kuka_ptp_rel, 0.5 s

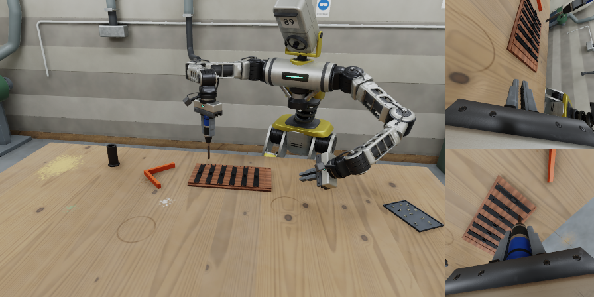R joints 93 40 -87 88 -88 96 63, 497 -198 170, -1 0 -100, -26 -97 0, 32. L joints 64 49 -77 70 -45 77 -43, 469 182 67, -20 -81 -55, -68 -29 68, 7. Torso joints 343. Base. Camera 1491 454 623, -79 -46 -40, -51 86 1

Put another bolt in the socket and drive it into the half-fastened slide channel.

R: PTP_REL {A1 -2.12, A2 2.68, A3 -0.72, A4 -0.64, A5 -1.61, A6 -2.11, A7 -3.47}
R: GRIP(21.5)
L: PTP_REL {A1 8.18, A2 10.49, A3 -7.69, A4 2.57, A5 -12.95, A6 3.16, A7 32.39}
L: GRIP(8.3)
